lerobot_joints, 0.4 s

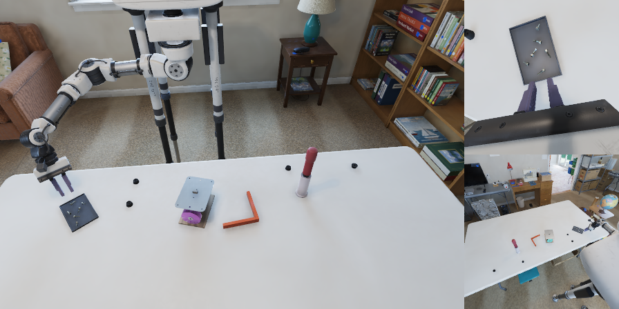R joints 99 88 -103 80 -68 63 -59, 621 -452 49, 36 24 -90, 54 -84 0, 22. Torso joints 636. Base. Camera 1331 127 851, -72 6 -69, 9 100 -1
{"j1.pos": 98.7, "j2.pos": 87.5, "j3.pos": -102.9, "j4.pos": 80.0, "j5.pos": -68.1, "j6.pos": 62.5, "j7.pos": -59.1, "grip.pos": 20, "t1.pos": 635.5, "forward.pos": 0.0, "left.pos": 0.0, "turn_left.pos": 0.0}

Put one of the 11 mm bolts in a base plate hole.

{"j1.pos": 97.7, "j2.pos": 87.6, "j3.pos": -103.4, "j4.pos": 81.8, "j5.pos": -69.0, "j6.pos": 58.3, "j7.pos": -51.9, "grip.pos": 20, "t1.pos": 646.5, "forward.pos": 0.0, "left.pos": 0.2, "turn_left.pos": 0.0}
